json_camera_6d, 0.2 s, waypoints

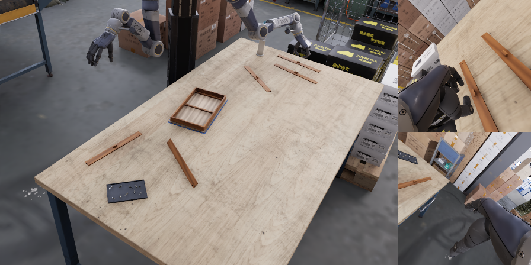R -456 -337 1806, -19 88 43, -47 30 -83, 96, tips 15 -12 123, 21 106 124, 4 106 125, -13 107 122, -28 104 102. L 635 -475 2389, -7 78 62, -77 -44 46, 15, tips 17 -26 106, 17 -68 108, 6 -44 74, -10 -40 66, -21 -39 60. Base. Camera 1115, 7 -78 -62
{"right": {"position": [-0.456, -0.337, 1.806], "rotation": [0.859, 0.366, -0.358, -0.474, 0.303, -0.827], "gripper": 0.096, "thumb": [0.015, -0.012, 0.123], "index": [0.021, 0.106, 0.124], "middle": [0.004, 0.106, 0.125], "ring": [-0.013, 0.107, 0.122], "little": [-0.028, 0.104, 0.102]}, "left": {"position": [0.635, -0.475, 2.389], "rotation": [-0.631, 0.450, -0.632, -0.773, -0.438, 0.459], "gripper": 0.015, "thumb": [0.017, -0.026, 0.106], "index": [0.017, -0.068, 0.108], "middle": [0.006, -0.044, 0.074], "ring": [-0.010, -0.040, 0.066], "little": [-0.021, -0.039, 0.060]}, "base": [0.000, 0.000, 0.000]}

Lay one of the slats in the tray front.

{"right": {"position": [-0.456, -0.336, 1.806], "rotation": [0.865, 0.361, -0.348, -0.464, 0.316, -0.828], "gripper": 0.096, "thumb": [0.015, -0.012, 0.123], "index": [0.021, 0.106, 0.124], "middle": [0.004, 0.106, 0.125], "ring": [-0.013, 0.107, 0.122], "little": [-0.028, 0.104, 0.102]}, "left": {"position": [0.634, -0.474, 2.397], "rotation": [-0.630, 0.454, -0.630, -0.773, -0.439, 0.458], "gripper": 0.015, "thumb": [0.017, -0.025, 0.107], "index": [0.017, -0.068, 0.107], "middle": [0.006, -0.044, 0.074], "ring": [-0.010, -0.040, 0.066], "little": [-0.021, -0.039, 0.059]}, "base": [0.000, 0.001, -0.001]}
